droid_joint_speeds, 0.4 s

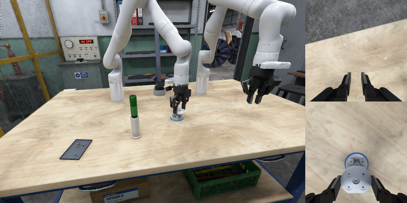R joints 39 42 -10 94 10 44 160, 412 28 65, 1 1 -100, -55 83 0, 65. L joints 22 38 33 84 -21 65 28, 579 300 171, 0 0 -100, -24 -97 0, 24. Camera 1072 -216 415, -91 13 -40, 16 99 -2

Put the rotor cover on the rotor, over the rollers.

[-0.03, 0.04, -0.02, 0.14, 0.00, -0.16, -0.01, 0.36, 0.00, 0.00, 0.00, 0.00, 0.00, 0.00, 0.00, 0.72]
